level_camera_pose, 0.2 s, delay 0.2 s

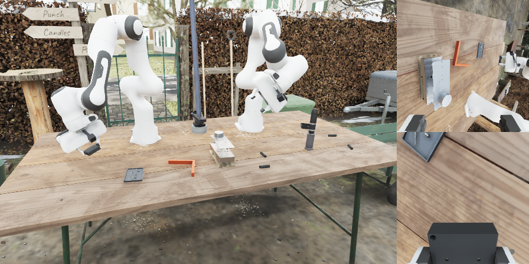R -490 460 1054, 30 95 8, -66 27 -70, 58. L 272 268 1120, -73 64 -23, -62 -77 -18, 76. Camera 575, 0 34 94, 100 0 0
R377615513530595508434527430058 L568567530427564477438423482076

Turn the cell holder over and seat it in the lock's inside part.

R402608514549586514454539420055 L557575538407523472478403493076
